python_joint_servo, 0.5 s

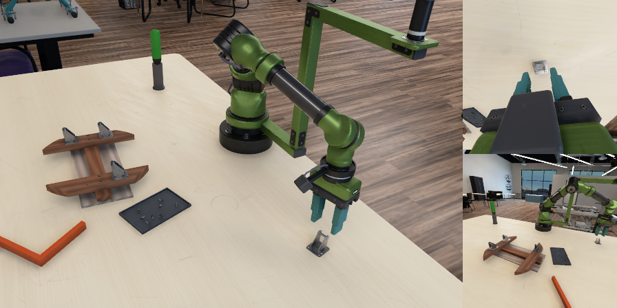R joints -45 52 57 86 -69 80 -106, 79 480 74, 0 0 -100, -25 97 0, 42. Camera 602 977 674, -42 -74 -54, -88 47 3
arm.servo_j([-0.785, 0.915, 1.001, 1.501, -1.206, 1.392, -1.856])
arm.gripper.move(0.042)

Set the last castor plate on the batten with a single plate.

arm.servo_j([-0.787, 0.942, 0.983, 1.513, -1.216, 1.351, -1.832])
